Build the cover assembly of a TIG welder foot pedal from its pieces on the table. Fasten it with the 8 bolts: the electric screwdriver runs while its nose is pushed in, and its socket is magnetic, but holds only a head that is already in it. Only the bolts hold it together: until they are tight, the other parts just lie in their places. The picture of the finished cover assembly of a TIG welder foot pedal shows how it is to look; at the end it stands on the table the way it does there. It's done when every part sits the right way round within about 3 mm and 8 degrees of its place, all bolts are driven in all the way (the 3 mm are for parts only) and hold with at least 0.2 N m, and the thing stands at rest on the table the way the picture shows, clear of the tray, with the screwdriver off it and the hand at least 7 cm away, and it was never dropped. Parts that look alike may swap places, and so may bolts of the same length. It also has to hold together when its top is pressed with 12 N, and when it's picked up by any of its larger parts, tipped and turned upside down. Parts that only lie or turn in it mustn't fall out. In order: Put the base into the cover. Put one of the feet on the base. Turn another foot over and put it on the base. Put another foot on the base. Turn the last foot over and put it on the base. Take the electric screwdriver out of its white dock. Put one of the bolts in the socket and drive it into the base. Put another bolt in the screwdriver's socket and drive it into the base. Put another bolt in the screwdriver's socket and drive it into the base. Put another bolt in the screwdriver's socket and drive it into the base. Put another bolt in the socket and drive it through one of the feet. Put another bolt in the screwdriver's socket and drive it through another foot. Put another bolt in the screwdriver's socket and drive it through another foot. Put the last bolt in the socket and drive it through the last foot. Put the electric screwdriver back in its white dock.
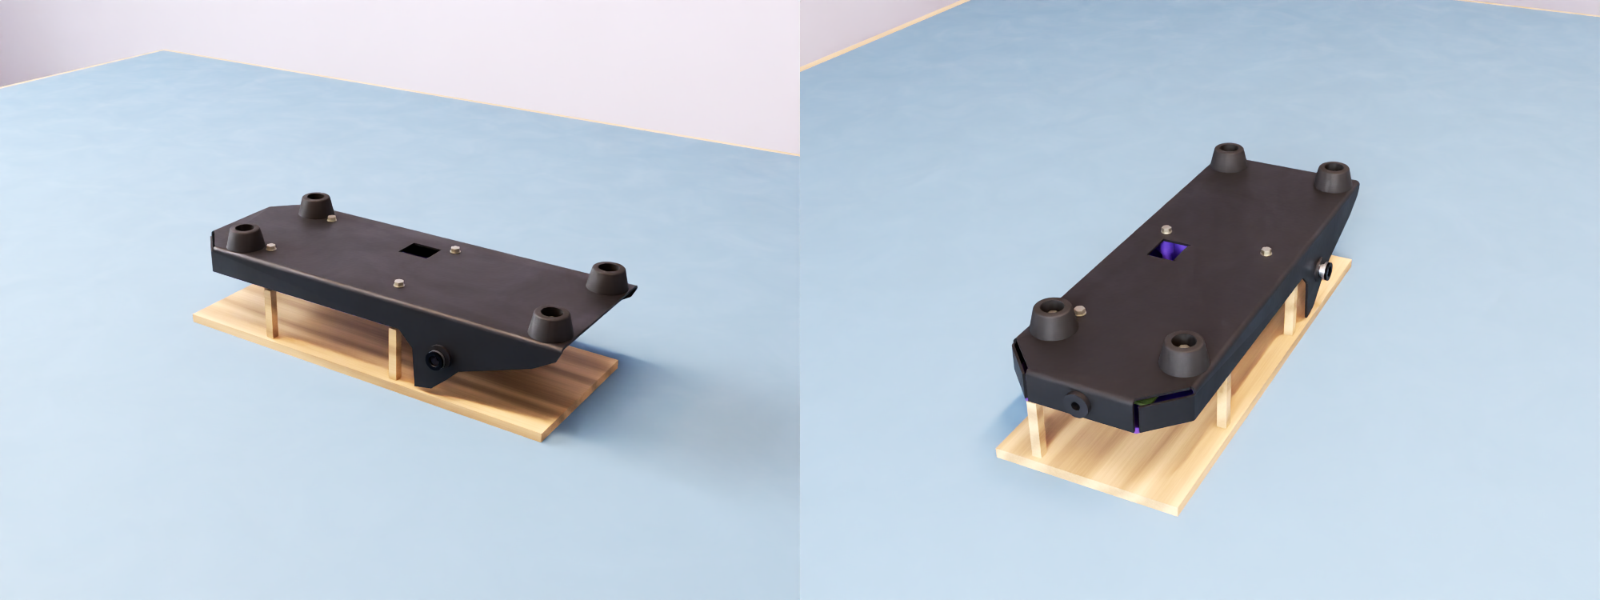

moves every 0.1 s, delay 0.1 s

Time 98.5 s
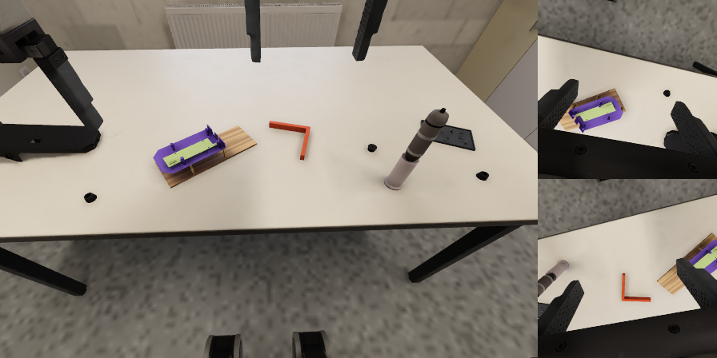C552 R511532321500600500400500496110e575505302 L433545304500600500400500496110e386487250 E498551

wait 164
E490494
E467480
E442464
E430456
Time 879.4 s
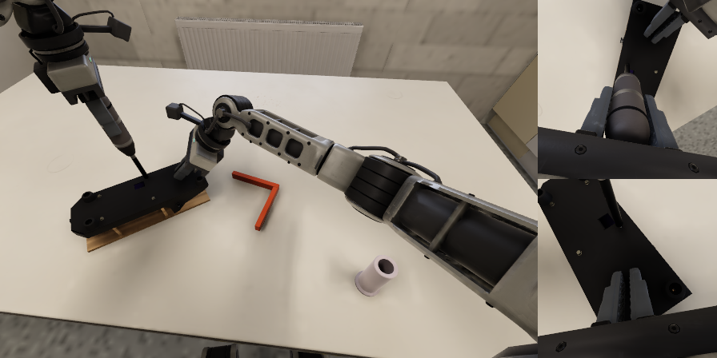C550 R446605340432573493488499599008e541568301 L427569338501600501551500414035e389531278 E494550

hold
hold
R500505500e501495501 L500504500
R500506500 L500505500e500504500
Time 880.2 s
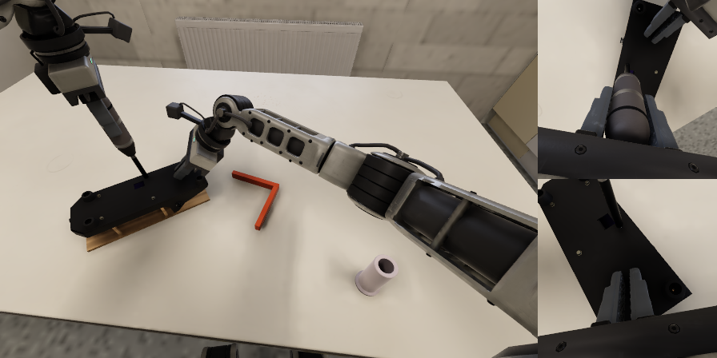C550 R446605340432573493488499599008e541567302 L427569338501600502551501414035e389531278 E494550

L499506501
L499506501
L500506500
R500509500 L500506500
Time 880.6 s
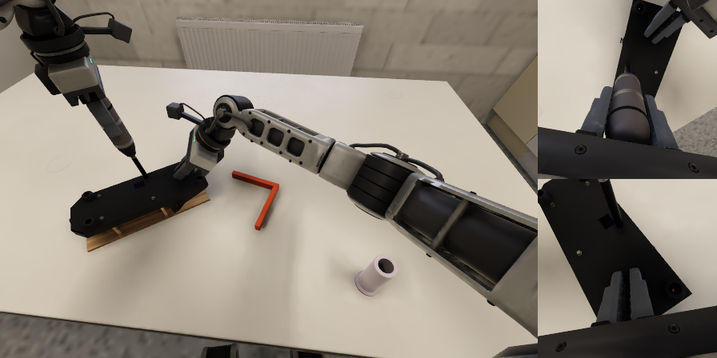C550 R446605340432573493488499599008e541567302 L427569338501600501551501414035e389531278 E494550

hold
L499507501
hold
hold
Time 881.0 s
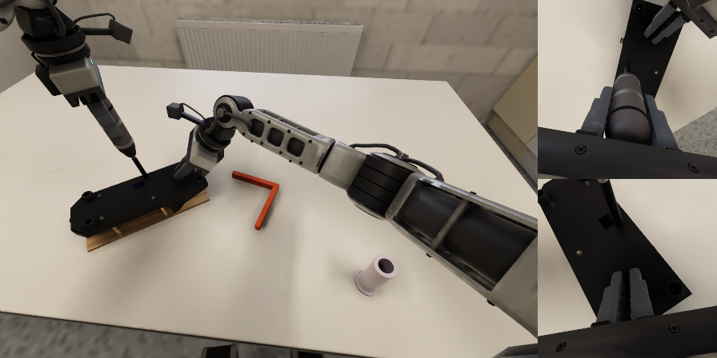C550 R446605340432572493488499599008e541567302 L427570338501600501551501414035e389532278 E494550

hold
hold
L500507500
hold
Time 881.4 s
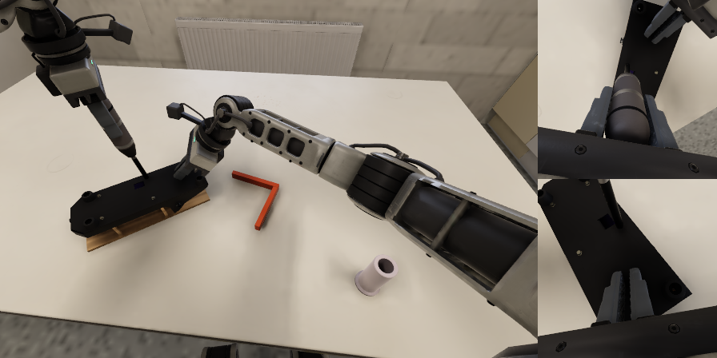C550 R446605340432572493488499599008e541567302 L427570338501600502551501414035e389532278 E494550

hold
hold
L499507501
hold
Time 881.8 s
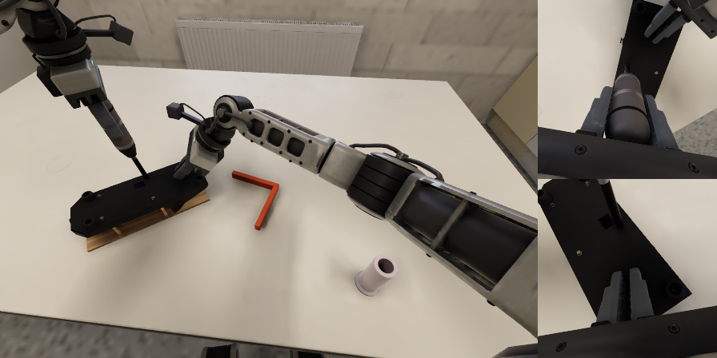C550 R446605340431572493488499599008e541567302 L427570338501600502551501414035e389532278 E494550

hold
hold
hold
L500507500
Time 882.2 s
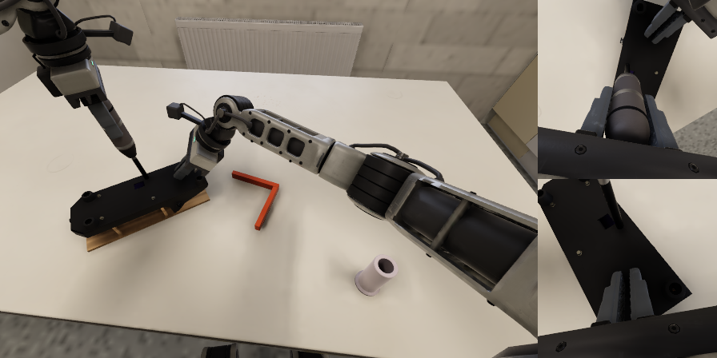C550 R446605340431572493488499599008e541567302 L427570338501600501551501414035e389532278 E494550

hold
hold
L499507501
hold
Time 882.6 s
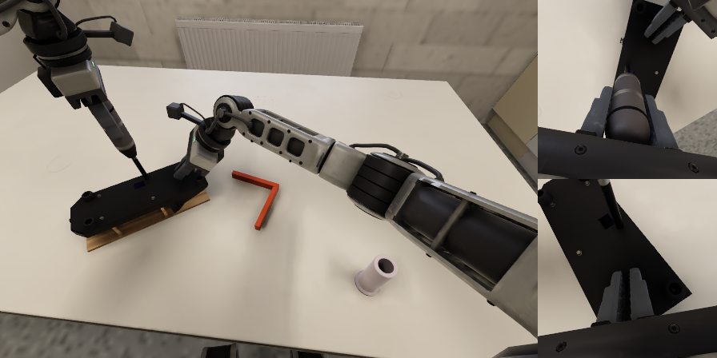C550 R446605340432572493488499599008e541567302 L427570338501600502551501414035e389532278 E494550

hold
hold
hold
L500507500
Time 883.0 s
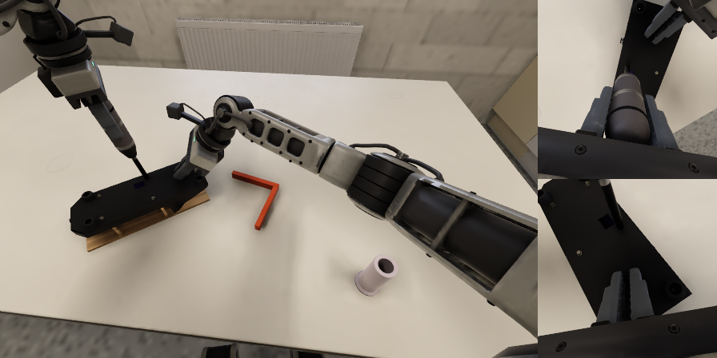C550 R446605340431572493488499599008e541567302 L427570338501600501552501415035e389532278 E494550

hold
hold
hold
hold
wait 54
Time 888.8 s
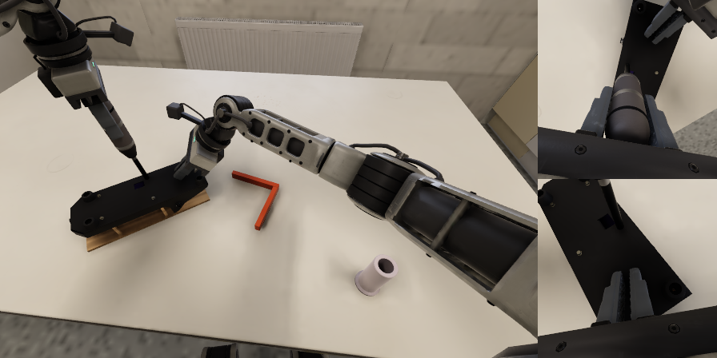C550 R446605340431572493488499599008e541567302 L427570338501600502551501414035e389532278 E494550

hold
hold
hold
hold
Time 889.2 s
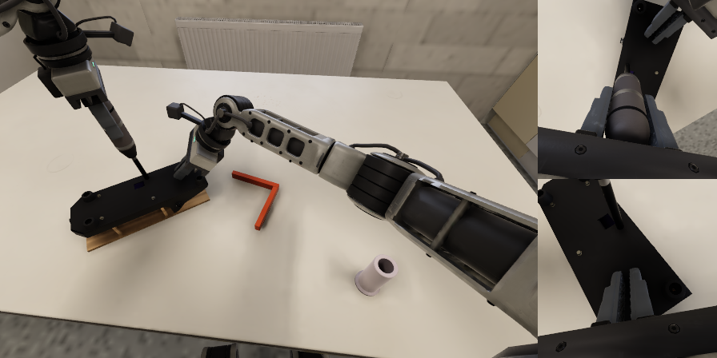C550 R446605340431572493488499599008e541567302 L427570338501600502551501414035e389532278 E494550

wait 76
L499506501
L499503501
L500499500
L500496500
L500494500
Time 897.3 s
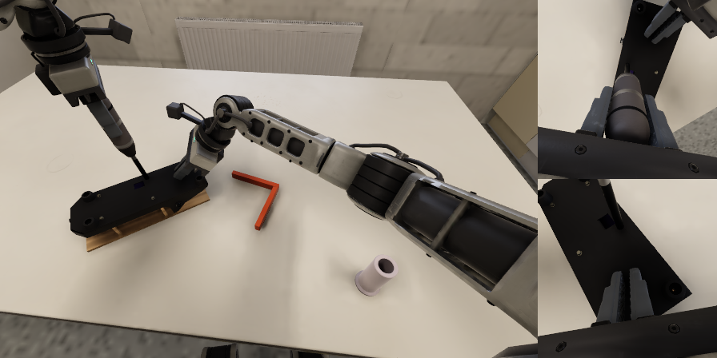C550 R446605340432572492488499599008e542567302 L427569338501600501551501414035e389531278 E494550

L500489500
R501507500 L500485500499499499500
R505499500 L499484500500496498500e499488499
R509492501498502498500e509497503 L498484499500491497500
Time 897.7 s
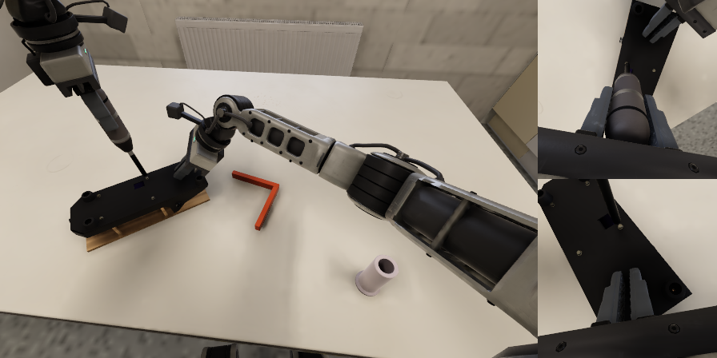C550 R447606339432573492488500599008e542567301 L427565337502600501553499415035e390530277 E494550

R515486500493508496500 L499483497500485495500e495489494
R522488498488513494500e518500506 L502485495499481493500
R533488497484518493500 L505484494500479492500e494493492
R544495494481521492500 L508490492498479492500
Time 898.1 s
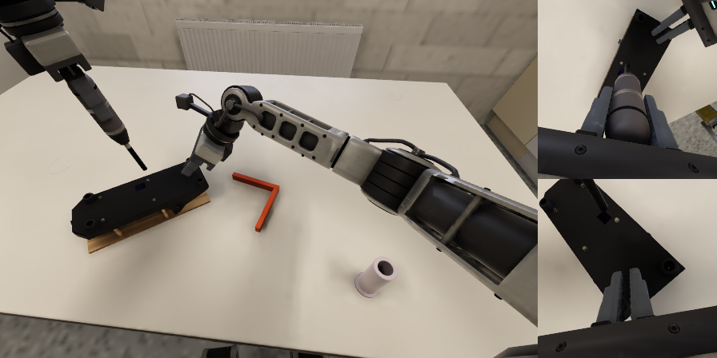C550 R458598339437577492511519598008e551565303 L428556335513599502575492435035e388525275 E494550

R550493494482521492500 L510487493498479491500
R552496492483520492500 L511491491497479491500
R552498492484519492500 L511494491497480492500
R553500492485519492500 L513494491496480492500
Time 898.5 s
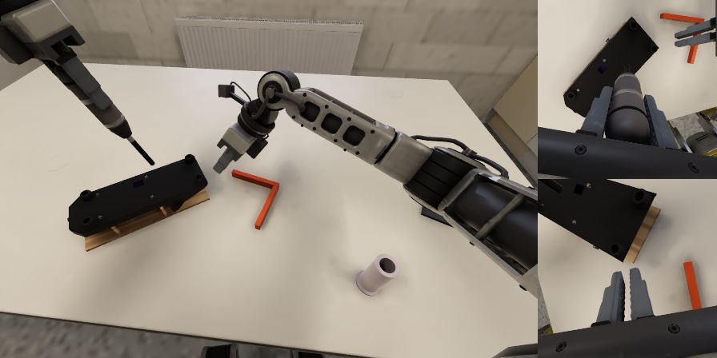C550 R477596336443582491538536585008e568566302 L433553332523597504588481458035e385525272 E494550

R553501491486519492500 L514495491495479491500
R553501492487518493500 L515497491495479491500
R553502492488518493500 L515498491494480491500
R553503492488518493500 L515498491493481491500
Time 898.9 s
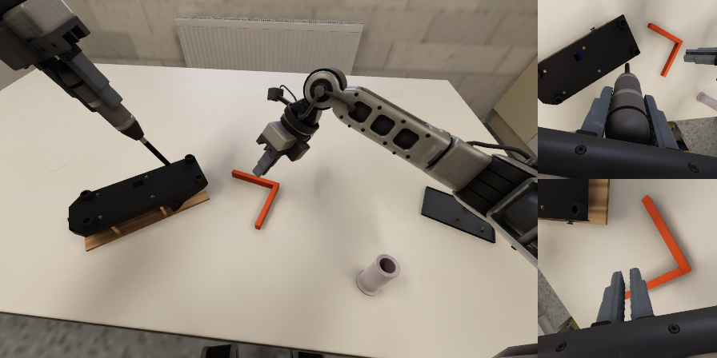C550 R500597333449585490563545563008e585565297 L439552328534594505593467488035e383526269 E494550

R553503492488518493500 L516500491493481491500
R553503492489518493500 L516502491492480491500
R552503492489518493500 L516503491492481490500
R552504492489518493500 L515503492491481490500
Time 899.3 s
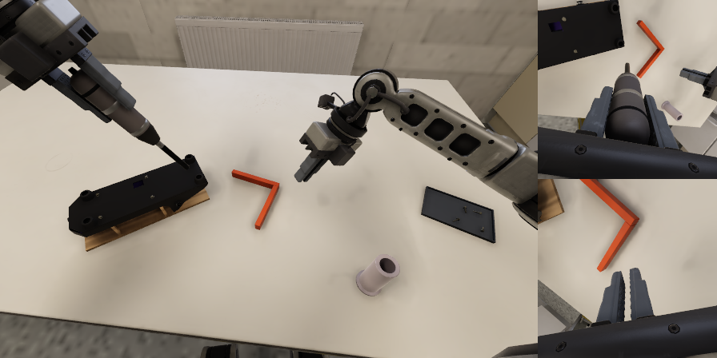C550 R525598329456589489583545532008e600562288 L446553324547588506585453522035e381528266 E494550

R552504492490518493500 L515505492490481491500
R552505492491518492500 L515507493490482491500
R552505492491519492500 L515510493490483490500
R551505491491519493500 L514511494490484490500
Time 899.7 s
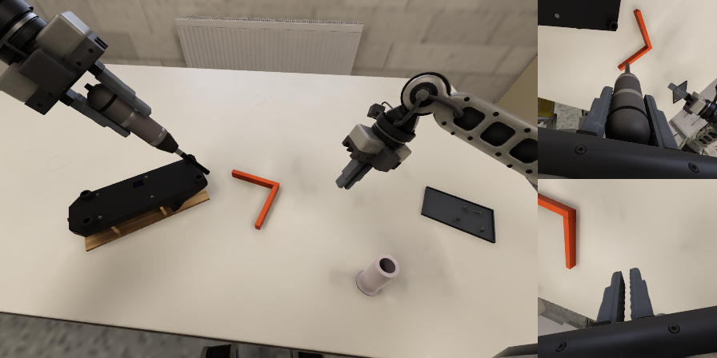C550 R547600325462592488592538501008e612556278 L453557321557582507569448551035e379531263 E494550

R551505491491520493500 L511512496491486492500
R551506492491520492500 L508512498492489494500
R551507493492520492500 L507511499495493496500
R551507492493521492500 L506509500498497498500
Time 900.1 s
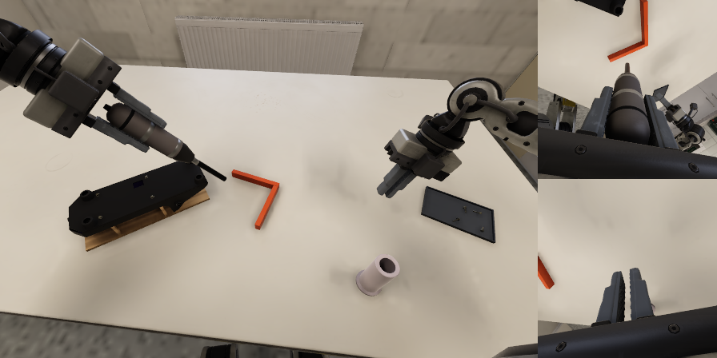C550 R566602322468594487592528473008e621549268 L456562320562578508557449564035e378534261 E494550

R552508492493522492500
R551509492492522491500 L501500500
R551510492492523491500
R550512493493525490500
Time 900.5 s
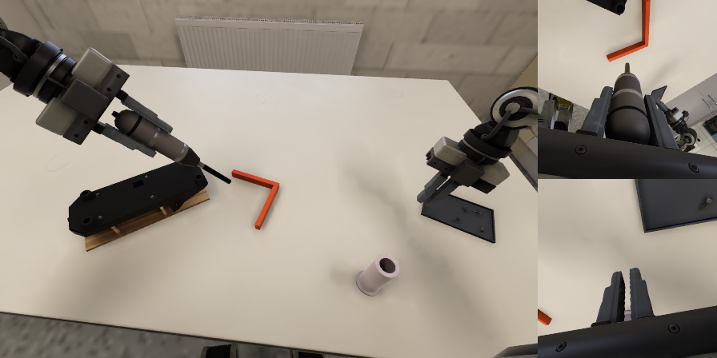C550 R591606319476596486578510438008e625542260 L457563320562578508556449565035e378535261 E494550

R547514493494527490500 L500499500
R539514494494526490500
R527513495495522491500
R515512498497516493500
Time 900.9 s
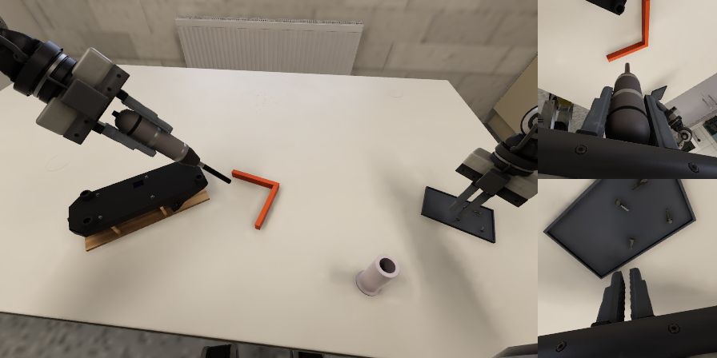C550 R606612316484598485551495414008e627539256 L457563320562578508556449565035e378535261 E494550

R506512499498509496500
R501511499
hold
hold
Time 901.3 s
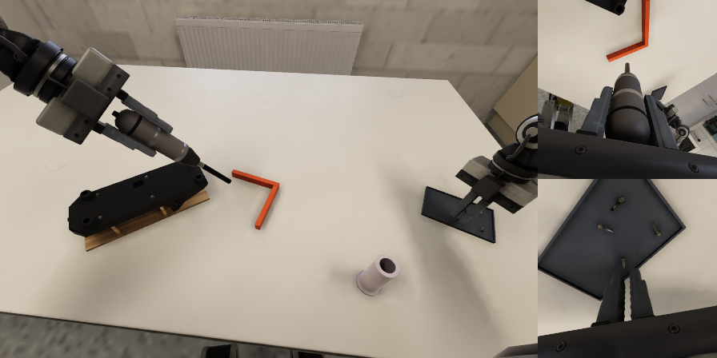C550 R606616316485598485547493412008e626540257 L457563320562578508556449565035e378535261 E494550

R500500500
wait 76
R499503500500501500500
R499507501
R499509501
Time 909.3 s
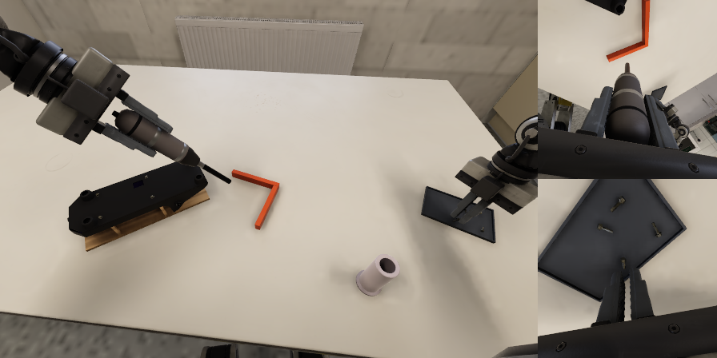C550 R606617316485598485546493412008e626541257 L457563320562578508556449565035e379535261 E494550

R500509500
R500507499
hold
R500502500
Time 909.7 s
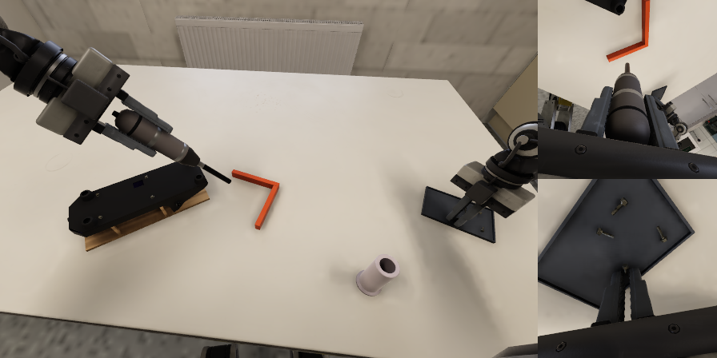C550 R606620317485598485546493412008e626542258 L457563321562578508556449565035e379535261 E494550

hold
R500501500
R500501500500500500497
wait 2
R500501500500501500497
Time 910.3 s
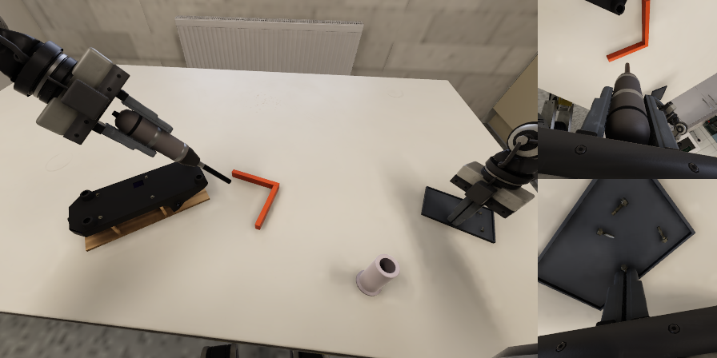C550 R606620317486598485546493412002e626542258 L457563320562578508556449565035e379535261 E494550

hold
R500501500500500500500
R500501500500500500505
hold
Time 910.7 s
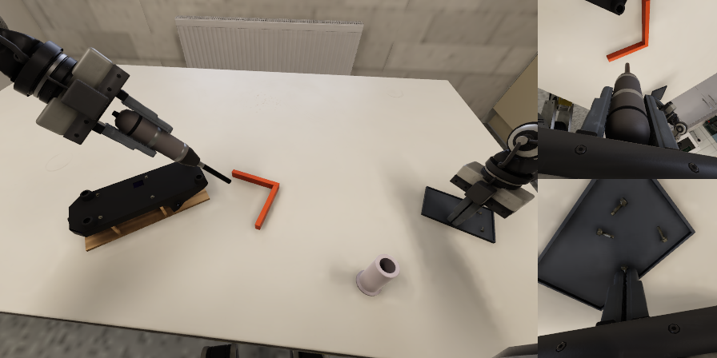C550 R606620317486598485546493411002e626542258 L457563320562578508556449565035e379535261 E494550

hold
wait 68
R500496500500499500492
R500489500500497501500
R496483500502492503500
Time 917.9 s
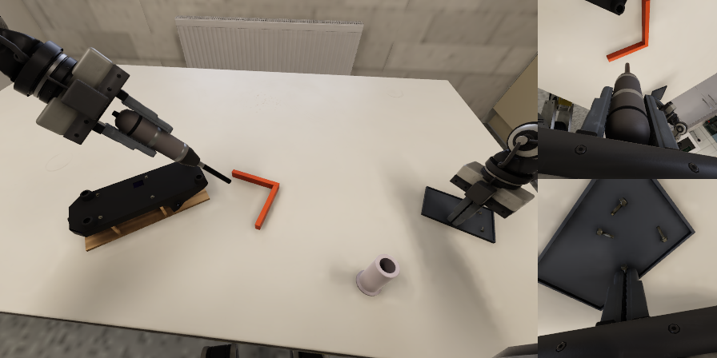C550 R606618316486598485547493412002e626542257 L457563320562578508556449565035e378535261 E494550

R489484501503484505500
R480486502505476507500
R470488503506472508500
R463490503507472508500
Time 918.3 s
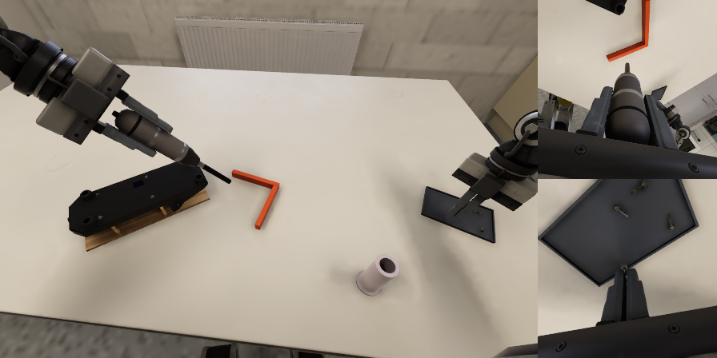C550 R600612317482597486569502427002e626540257 L457563320562578508556449565035e378535261 E494550

R458492503507472509500
R455493503507471509500e494516509
R452494503508471508500
R451495502509472508500
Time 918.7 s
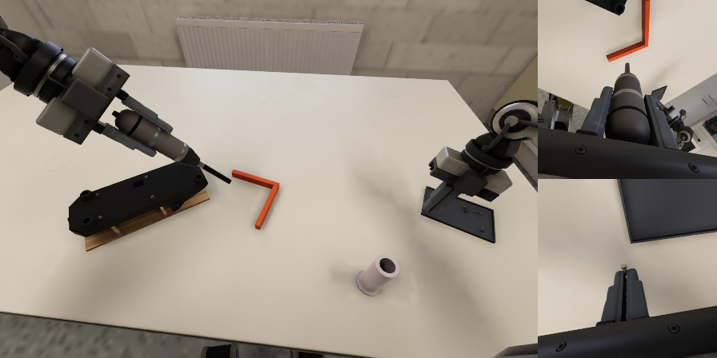C550 R582609318476596487591518463002e624547261 L457563320562578508556449565035e378535261 E494550

R450495503509473508500
R449496504509473508500
R448497504510473508500
R449497503510474508500
